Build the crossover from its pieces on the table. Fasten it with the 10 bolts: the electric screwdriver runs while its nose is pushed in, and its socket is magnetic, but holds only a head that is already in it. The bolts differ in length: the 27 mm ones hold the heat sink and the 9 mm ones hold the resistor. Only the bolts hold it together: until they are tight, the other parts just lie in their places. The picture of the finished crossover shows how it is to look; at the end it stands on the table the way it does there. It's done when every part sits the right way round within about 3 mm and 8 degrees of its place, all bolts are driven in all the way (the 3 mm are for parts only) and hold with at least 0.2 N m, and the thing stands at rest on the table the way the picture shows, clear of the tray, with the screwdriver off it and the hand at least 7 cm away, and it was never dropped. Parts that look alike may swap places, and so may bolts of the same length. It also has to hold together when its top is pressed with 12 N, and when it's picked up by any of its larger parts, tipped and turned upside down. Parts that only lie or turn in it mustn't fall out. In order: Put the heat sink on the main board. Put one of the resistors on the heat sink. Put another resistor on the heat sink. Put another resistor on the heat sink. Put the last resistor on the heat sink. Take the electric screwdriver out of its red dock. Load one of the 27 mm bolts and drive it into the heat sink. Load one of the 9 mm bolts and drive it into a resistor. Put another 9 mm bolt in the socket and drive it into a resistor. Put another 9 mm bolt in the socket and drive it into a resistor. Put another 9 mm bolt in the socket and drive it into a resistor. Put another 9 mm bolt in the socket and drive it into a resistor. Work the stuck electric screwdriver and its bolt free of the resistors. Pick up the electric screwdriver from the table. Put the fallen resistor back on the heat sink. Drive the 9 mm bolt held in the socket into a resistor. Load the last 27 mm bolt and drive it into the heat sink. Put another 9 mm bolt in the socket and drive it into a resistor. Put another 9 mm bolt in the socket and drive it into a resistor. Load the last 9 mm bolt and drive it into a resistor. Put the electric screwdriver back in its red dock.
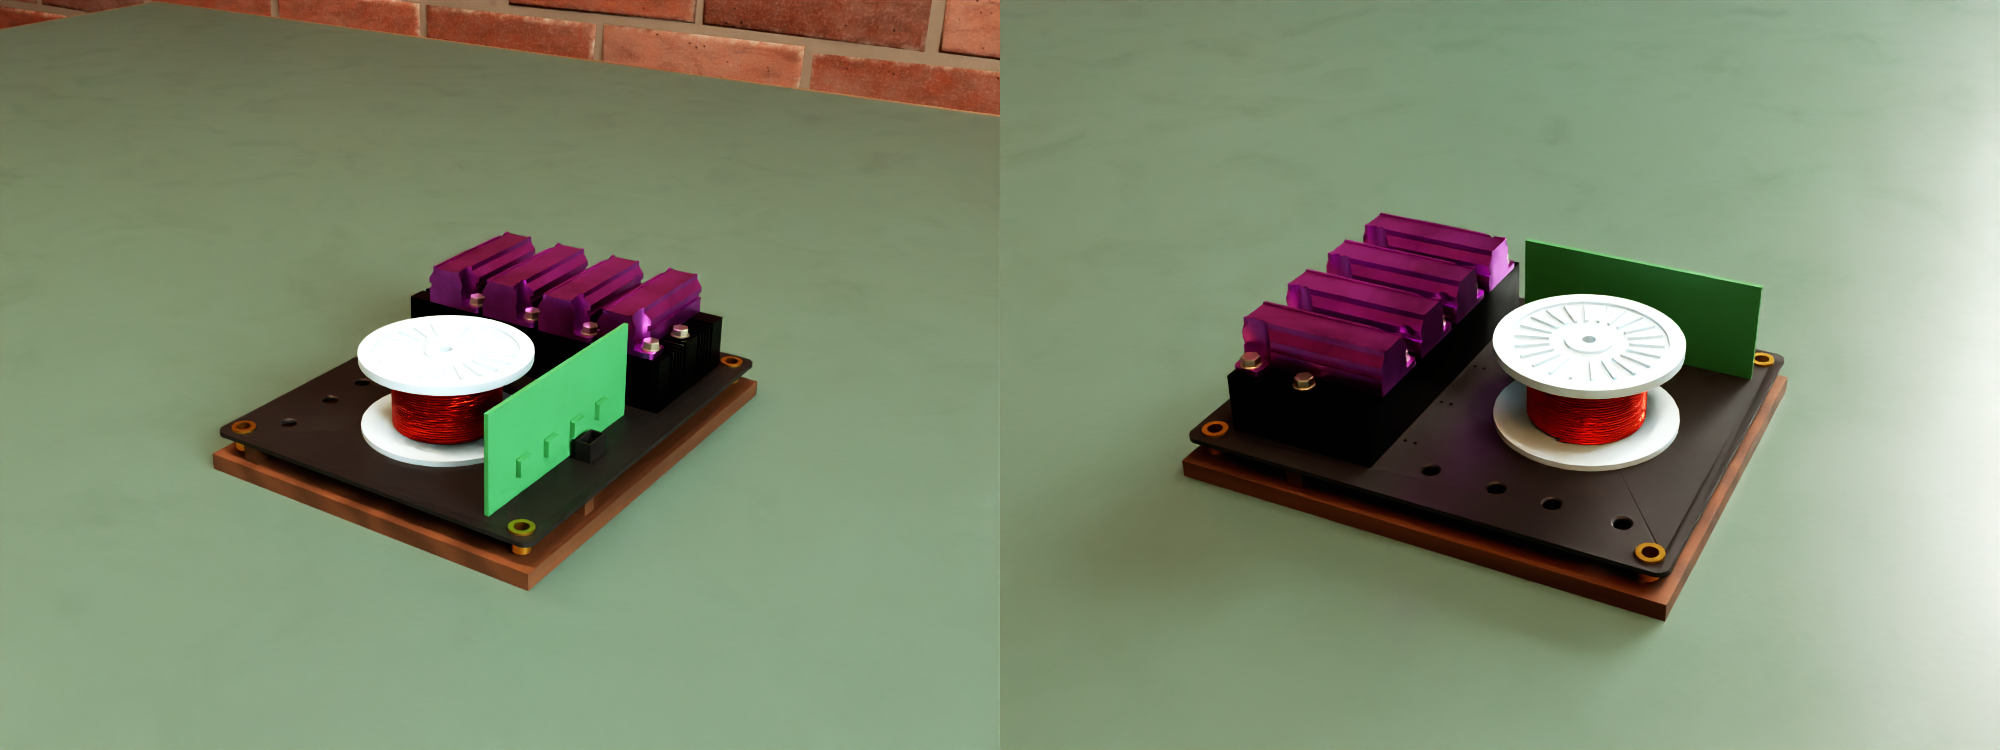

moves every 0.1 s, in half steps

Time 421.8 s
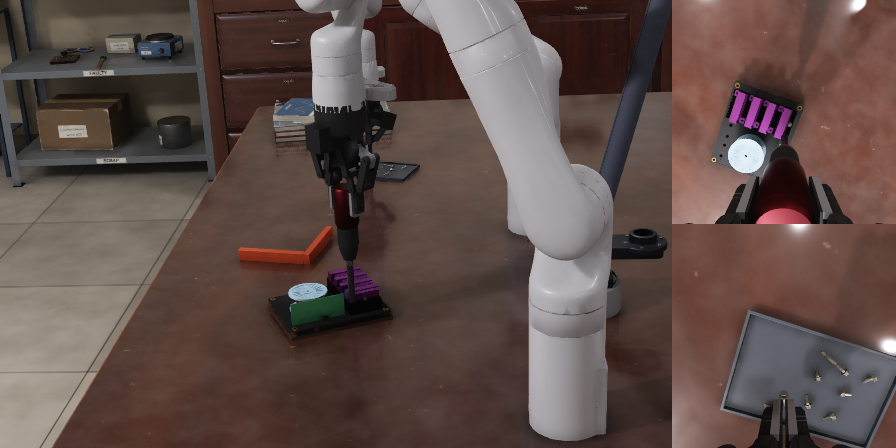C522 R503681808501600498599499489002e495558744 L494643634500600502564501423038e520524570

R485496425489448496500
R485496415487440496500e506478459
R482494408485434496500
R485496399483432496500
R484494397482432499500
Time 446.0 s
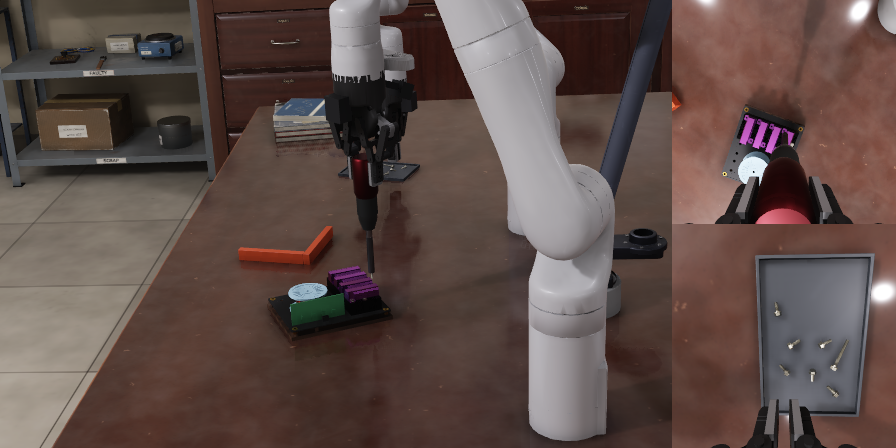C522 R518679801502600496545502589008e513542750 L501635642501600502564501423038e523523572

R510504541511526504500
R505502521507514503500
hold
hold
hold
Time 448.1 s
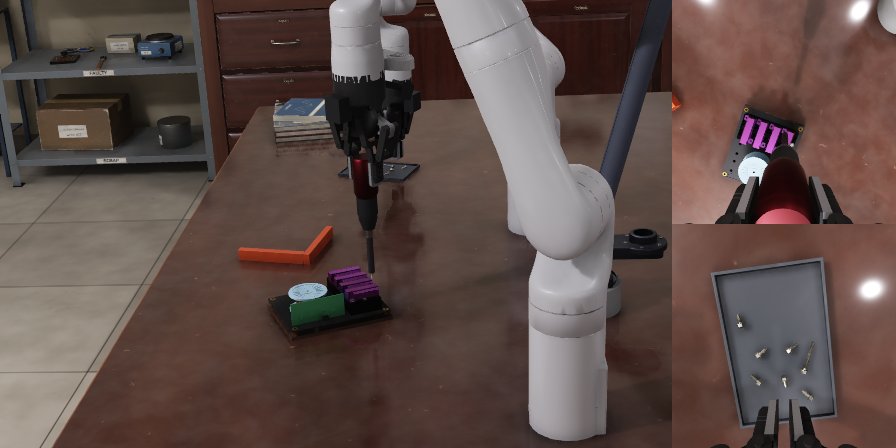C522 R519680805500600500553500585008e513542751 L501635642501600502564501423038e523523572

hold
hold
hold
hold
hold
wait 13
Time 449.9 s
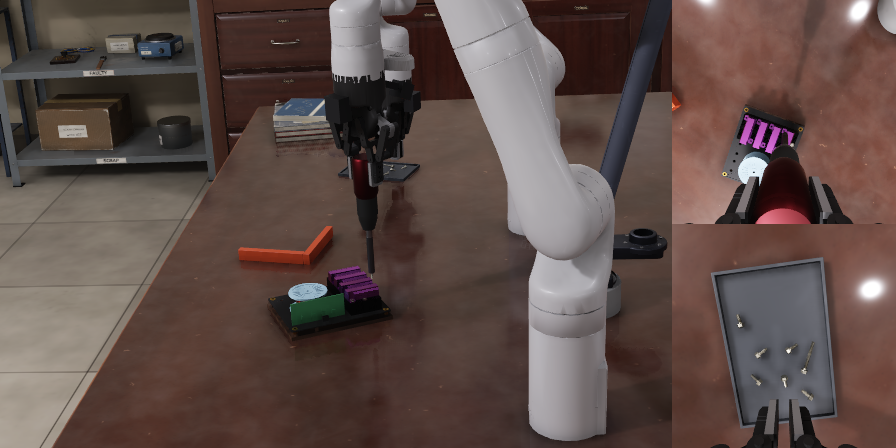C522 R519680805500600500553500585008e513542751 L501635642501600502564501423038e523523572

hold
hold
hold
hold
hold
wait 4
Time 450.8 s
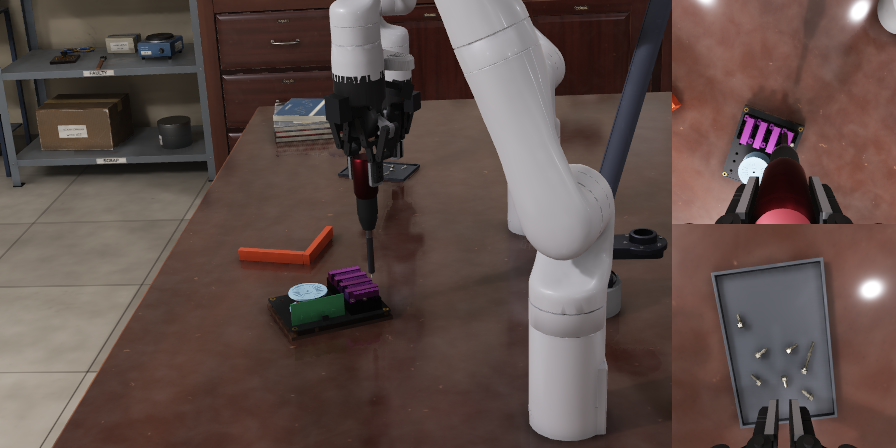C522 R519680805500600500553500585008e513542751 L501635642501600502564501423038e523523572

hold
hold
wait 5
R500506500 L500502500
R500520500500498500500 L500512500
R502530500500496500500 L500520500
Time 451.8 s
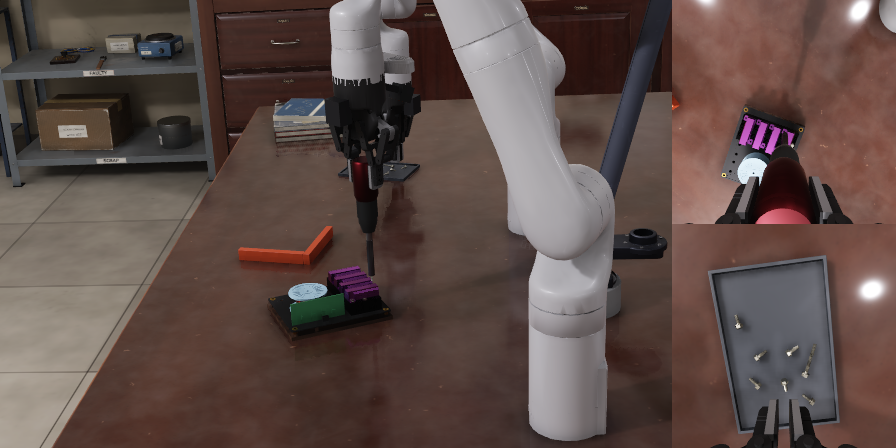C522 R519682805500600500552500585008e513543753 L501637642501600502564501423038e523523572

R502532500 L500520502
R500526500500498500500 L500514502
R500522500 L500508500
R498514500 L500504498
L499502494
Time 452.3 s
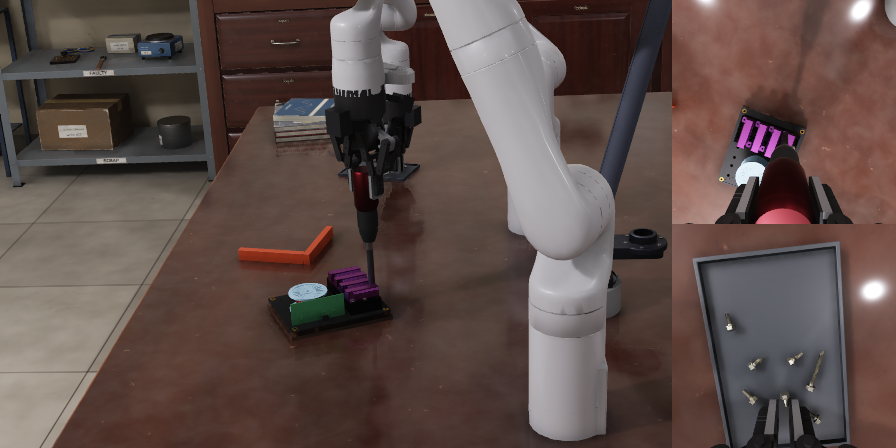C522 R519687805500600500551500586008e511546756 L501640642501600503564501423038e522524574

R500504500500500500497
L503500495
L506500499
R500504500 L505502503
L501502504
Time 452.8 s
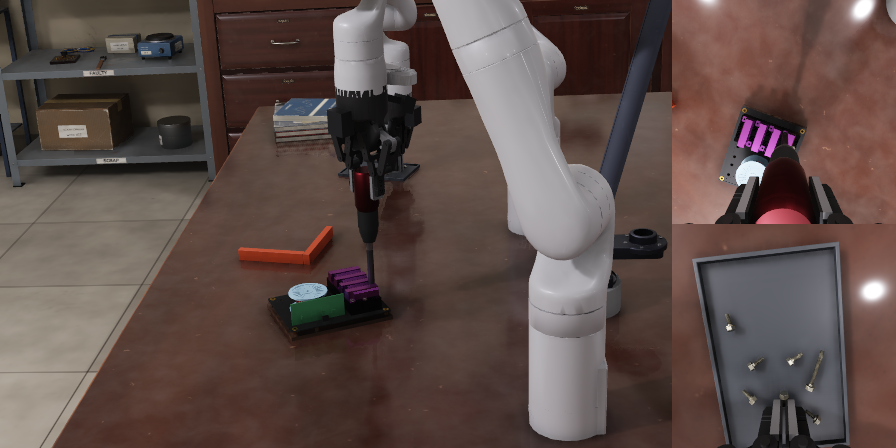C522 R519687805500600500551500586002e511546756 L502640642500600503564502423038e523523573

L496502501e482508503
L497502494
R500504500500500500506 L503502493
L505504495
L502506500
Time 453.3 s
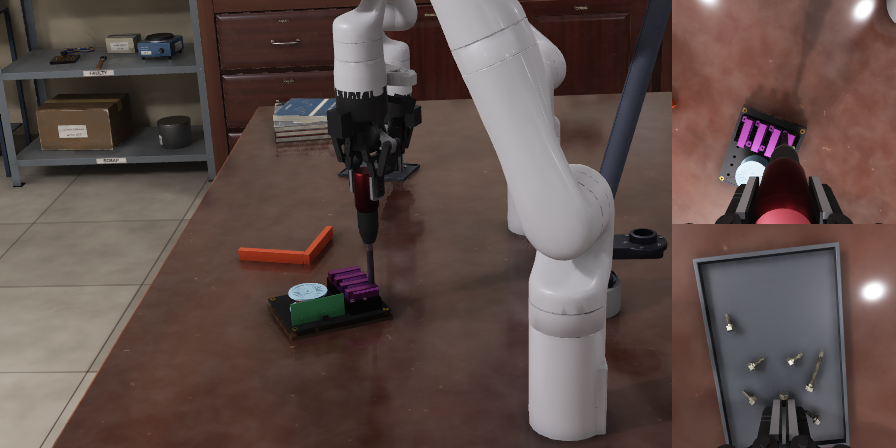C522 R519687805500600500551500586011e512546757 L502640642500600504564503423038e522523572

L498508500
R502504502500500500496 L502508500
R502498502 L504506499498500498500
L502506502
R500504500 L498506502
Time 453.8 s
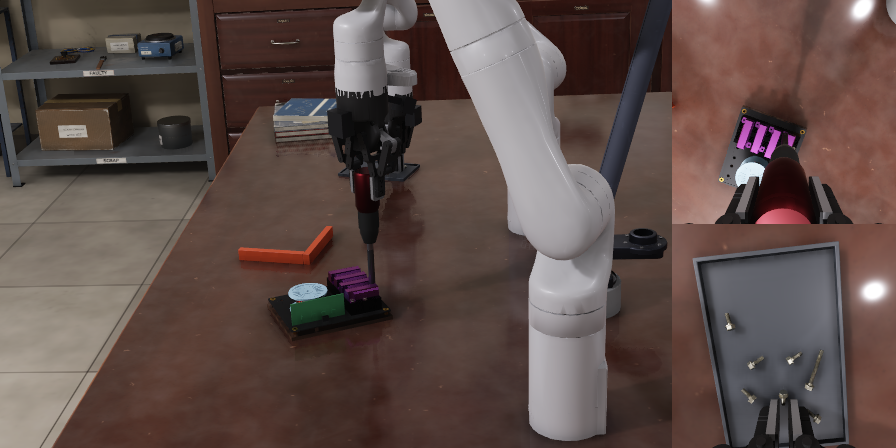C522 R519687805500600500551500586006e512546757 L502640642500600503563502423038e521524573

L495506497
L497506492
L501506492
L505506495
L504506499
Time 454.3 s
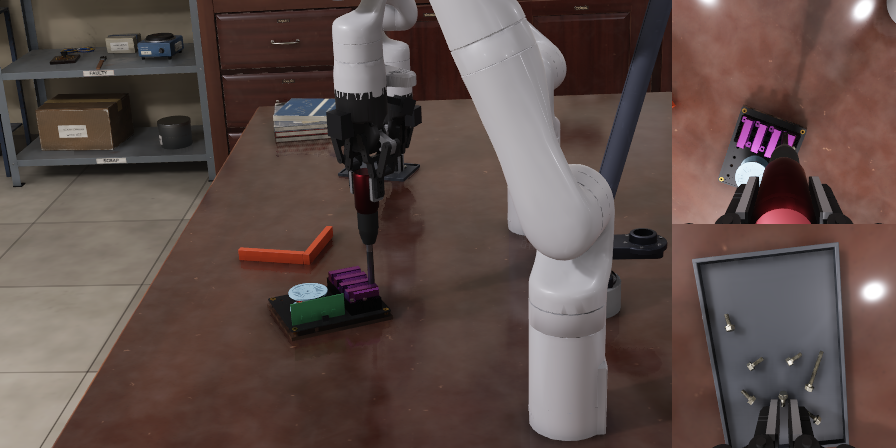C522 R519687805500600500551500586006e512546757 L502641641500600503564502423038e522523572

L500506500
hold
hold
hold
hold
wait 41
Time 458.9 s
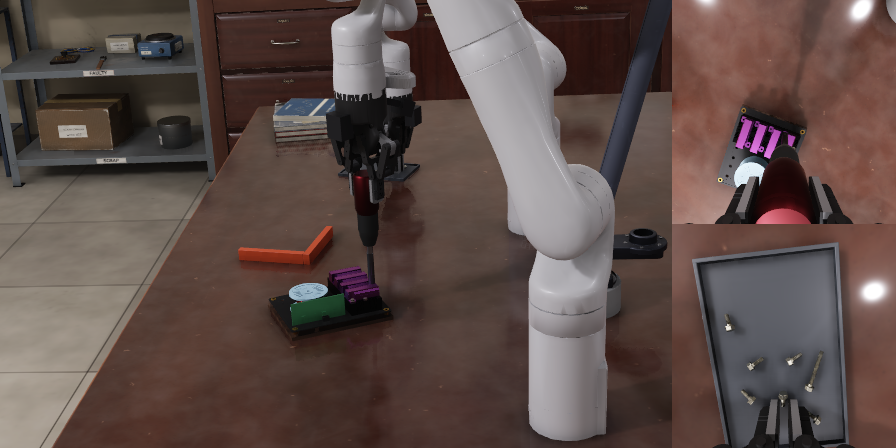C522 R519687805500600500551500586006e512546757 L501641642501600503564502423038e521524573

hold
hold
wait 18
L502506498
L503514495
L505516493
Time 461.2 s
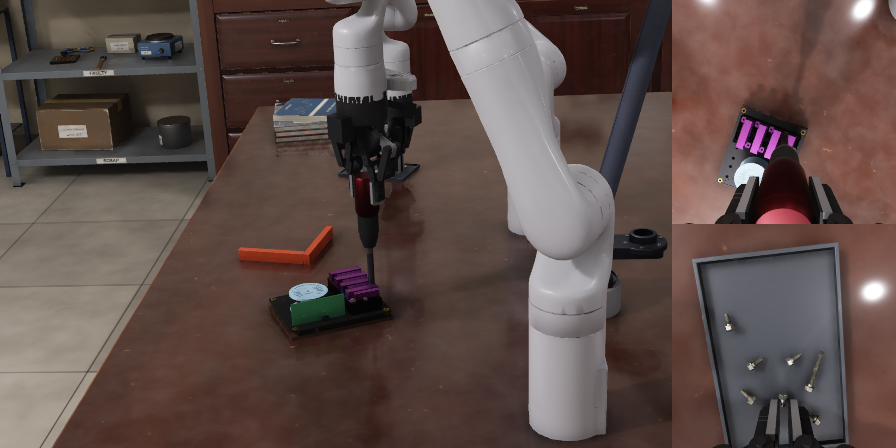C522 R519687805500600500551500586006e512546757 L502642642500600503564503423038e521524573

L503512495
hold
L503510495
hold
L504510497
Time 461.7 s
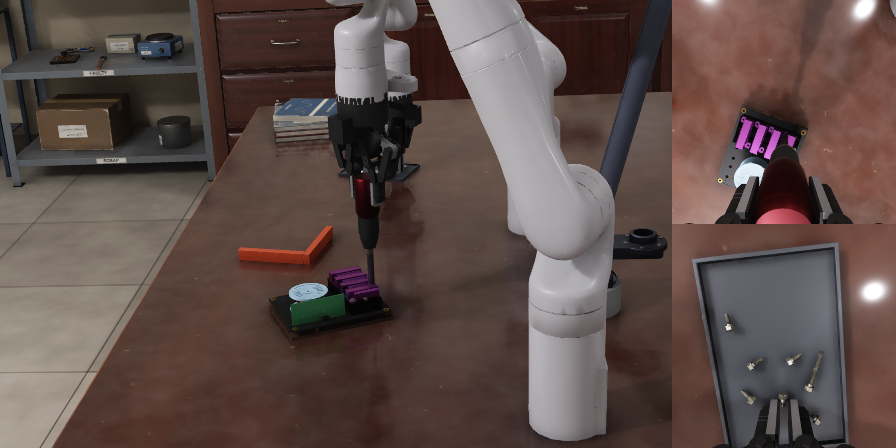C522 R519687805500600500551500586006e512546757 L502642641500600504564503423038e521524573

hold
L502510500
L502508498
L503508495
L504504497
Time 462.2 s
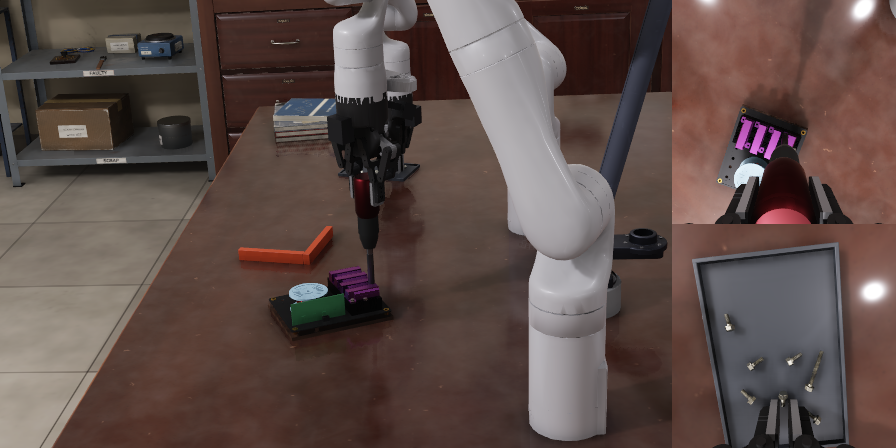C522 R519687805500600500551500586006e512546757 L502642642500600503564502423038e521524573

L502496500
L500494500
hold
hold
hold
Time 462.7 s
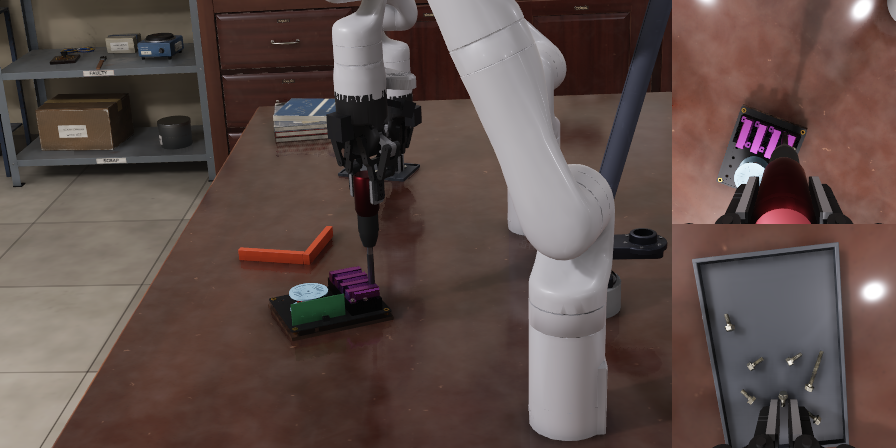C522 R519687805500600500551500586006e512546757 L502642642500600503564502423038e521524573

hold
hold
hold
hold
hold
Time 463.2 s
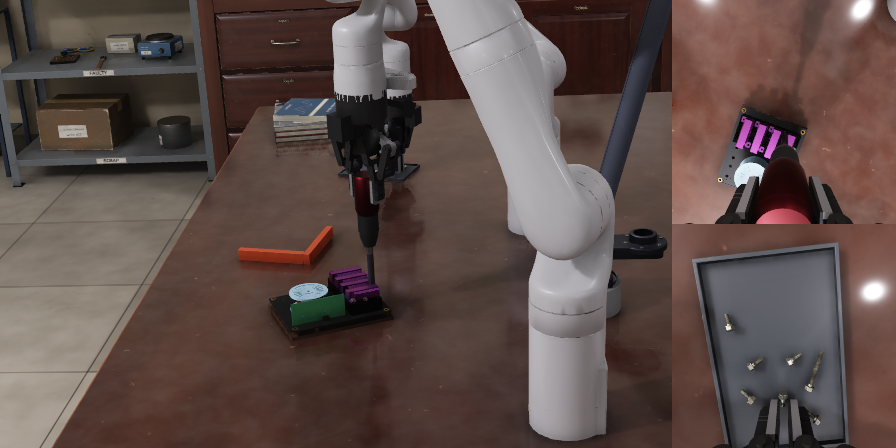C522 R519687805500600500551500586006e512546757 L502642642501600503564502423038e521524573

hold
hold
hold
hold
hold
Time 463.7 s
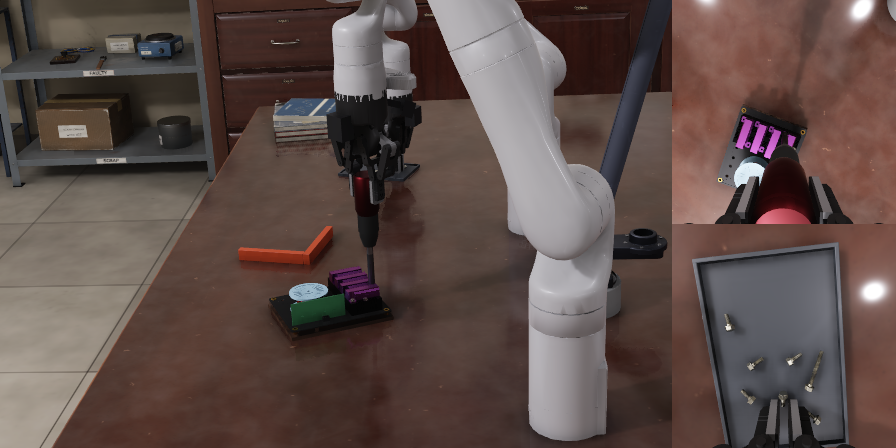C522 R519687805500600500551500586006e512546757 L502642642501600503564502423038e521524573

hold
hold
hold
hold
hold
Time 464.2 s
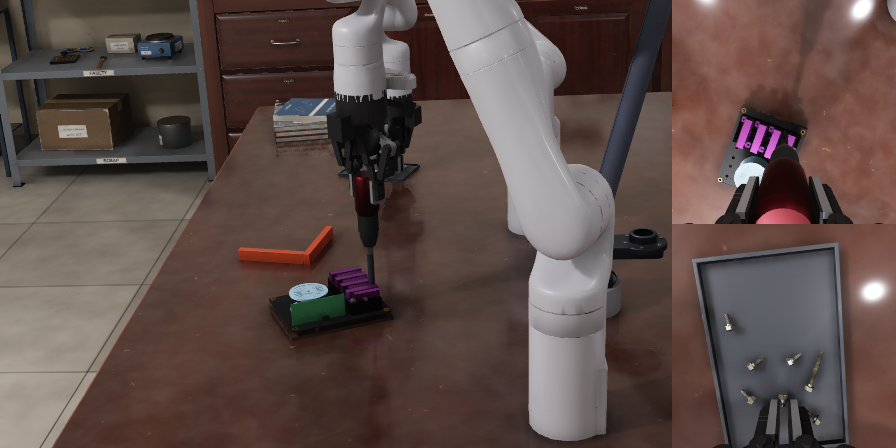C522 R519687805500600500551500586006e512546757 L502642642501600503564502423038e521524573

hold
hold
hold
hold
hold
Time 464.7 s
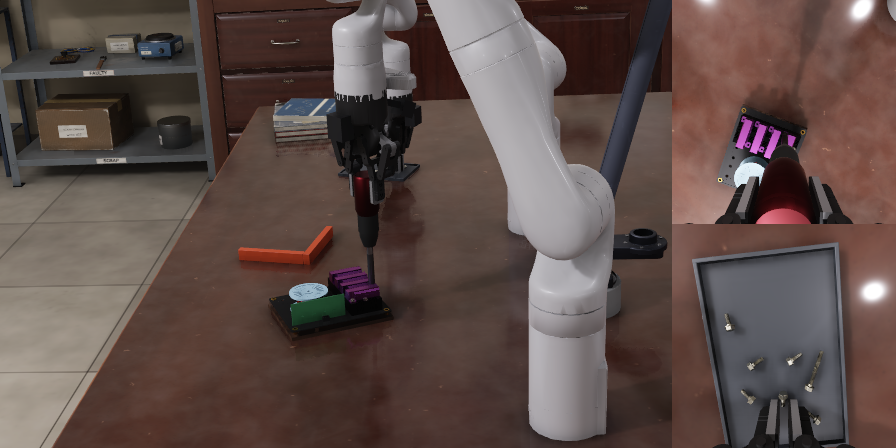C522 R519687805500600500551500586006e512546757 L502642642501600503564502423038e521524573

L500502500
L500506500
L502512500
L502516500
L502514500
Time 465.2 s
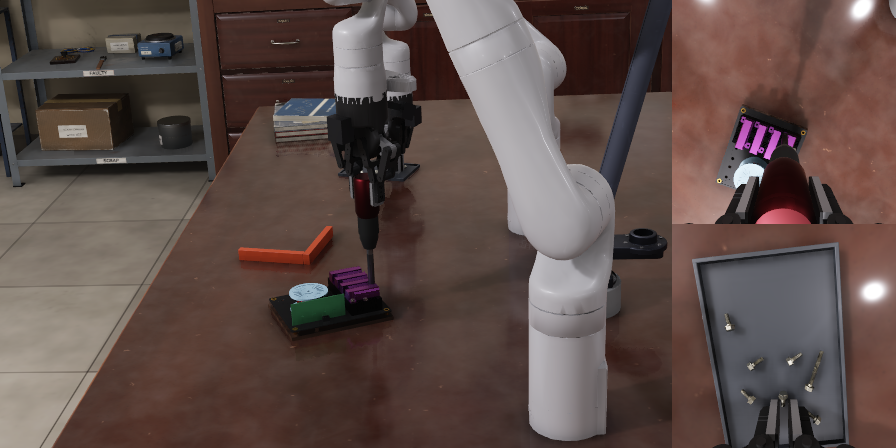C522 R519687805500600500551500586006e512546757 L502643642500600502564501423038e521524574

hold
hold
hold
hold
L502510498e507500509
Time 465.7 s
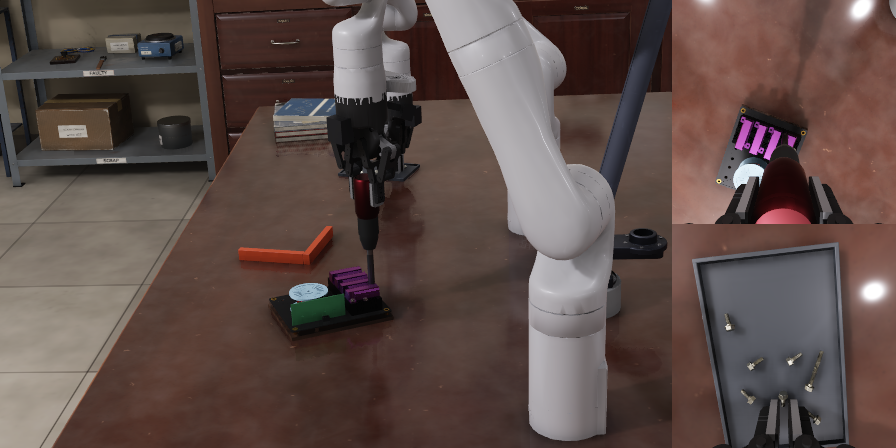C522 R519687805500600500551500586006e512546757 L501643642501600502564501423038e520524574

L502514498
L502516498
hold
L502518498
hold
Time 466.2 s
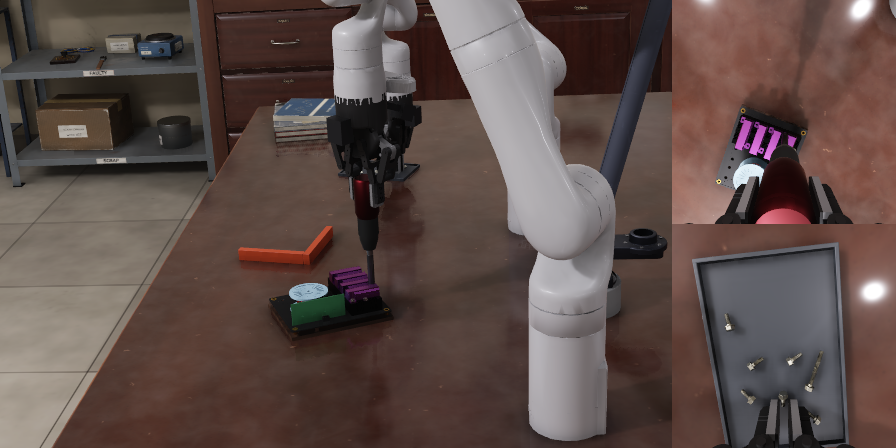C522 R519687805500600500551500586006e512546757 L502643642501600502564501423038e522524575

hold
L502518498
hold
R500504500500500500495 L502518498
hold
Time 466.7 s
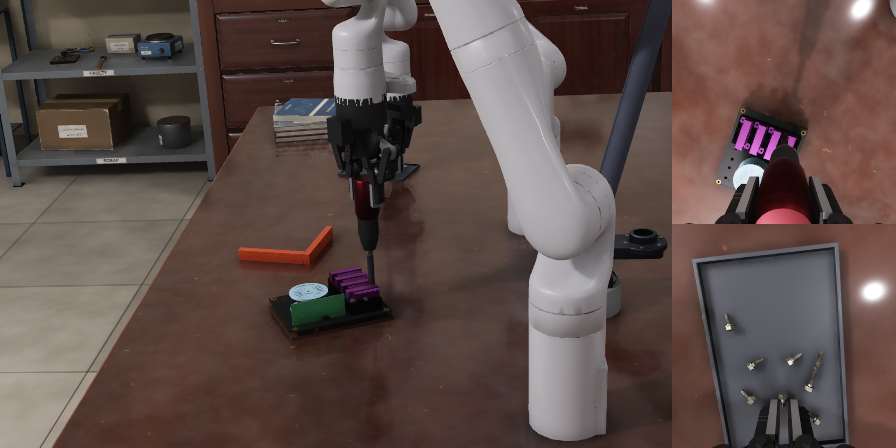C522 R519687805500600500551500586003e512546757 L502643642501600502564501423038e522524575

L502520498
R500504498
hold
hold
hold
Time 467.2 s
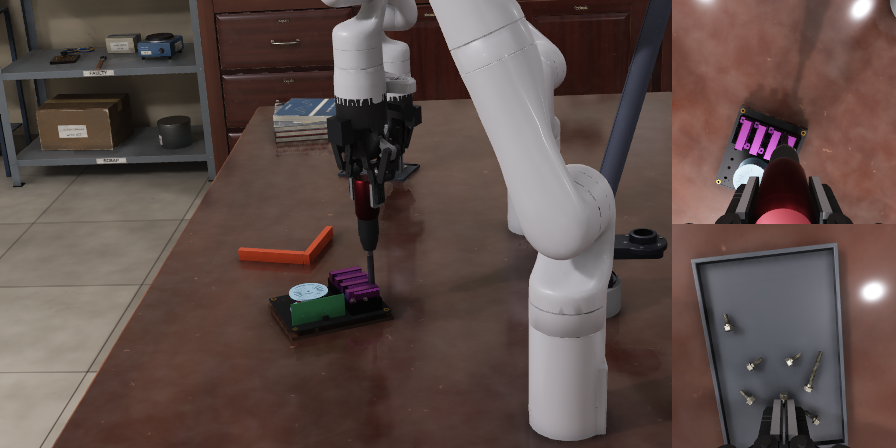C522 R519687805500600500551500586001e512546757 L502643642501600502564501423038e522524576

R500496498
R500484498
R500472500
R502468500 L502518498
R500480498
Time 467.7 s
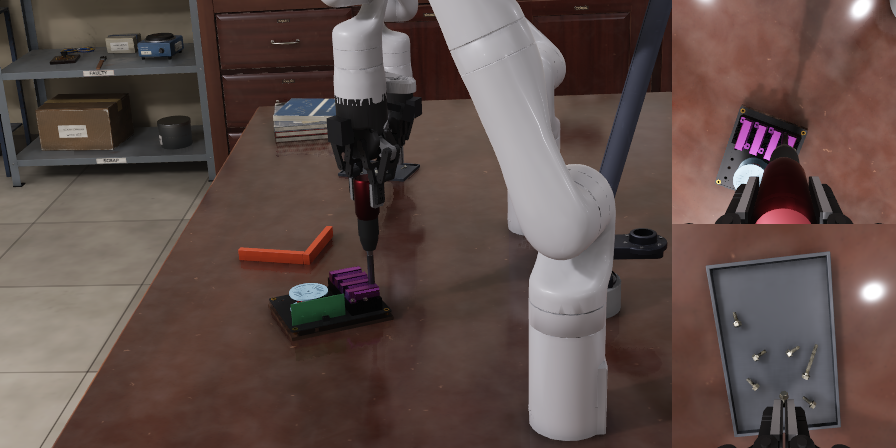C522 R520682805500600500551500586001e513543754 L502643642501600502564501423038e522524576

R500492500
hold
hold
R500500500
hold
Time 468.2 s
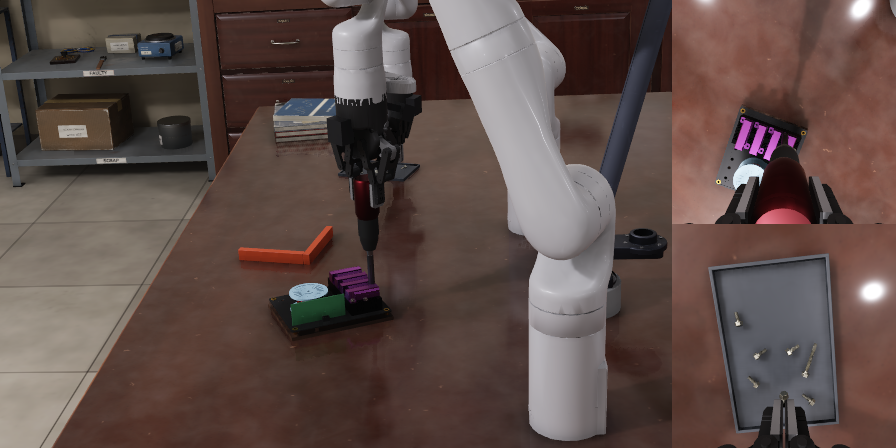C522 R520682805500600500551500586001e514543754 L502643642501600502564501423038e522524576

hold
hold
hold
hold
hold
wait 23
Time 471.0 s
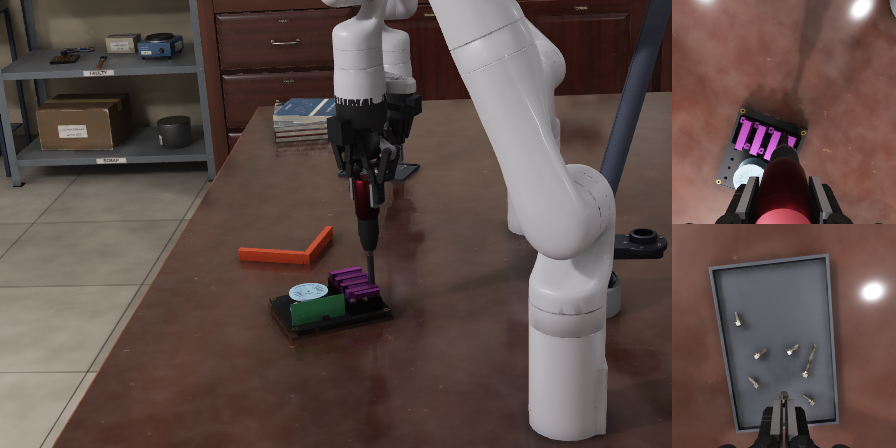C522 R520682805500600500551500586001e514543754 L502643642501600502564501423038e522524576

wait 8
R497498492498496498500e493502493
R495498481496490499500
R492496459491480497500
R490494437488470498500
R483492416484462498500
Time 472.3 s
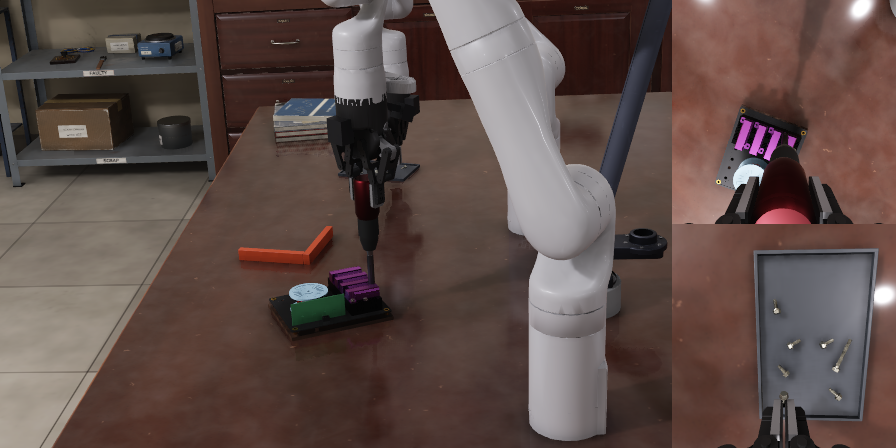C522 R518681797502600494539505592001e514541750 L502643642501600502564501423038e522524576

R481494404480456499500e504488473
R478492398476450500500
R480492394474450502500
R478490396474452504500
R478494394475452506500e502494484
